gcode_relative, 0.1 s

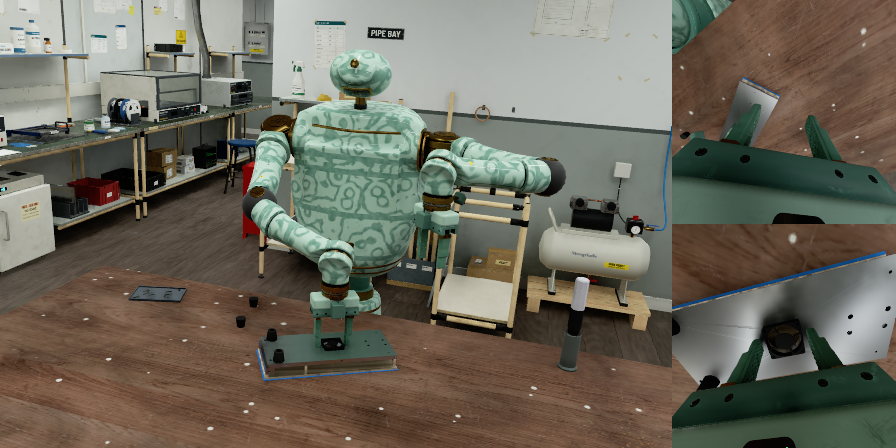R 458 73 813, 0 1 -100, -52 86 0, 62. L 395 282 1038, 0 0 -100, 69 72 0, 63. Base. Camera 1757 454 1515, -92 -27 -29, -30 95 5

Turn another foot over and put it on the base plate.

T1 G91 G1 X0.2 Y-0.4 Z5.8
